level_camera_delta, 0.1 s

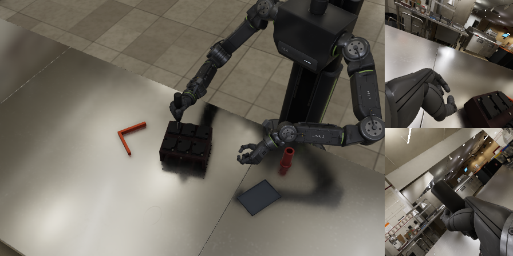R -49 1093 980, 17 -4 -98, -98 -14 -17, 0, tips 30 53 86, 17 30 59, 5 29 59, -7 25 55, -18 25 53. L 169 1186 872, -79 51 35, 29 -20 94, 3, tips 14 -28 90, 15 -51 92, 5 -37 62, -8 -34 55, -18 -33 50. Base. Camera 1326, 0 76 65, 100 0 0

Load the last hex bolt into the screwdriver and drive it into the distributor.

R499503500499500499500t499502499i501508489m500509490r499512489l499510485 L500500500500500500499t500500500i500500500m500500500r500500500l501500500 B500500500
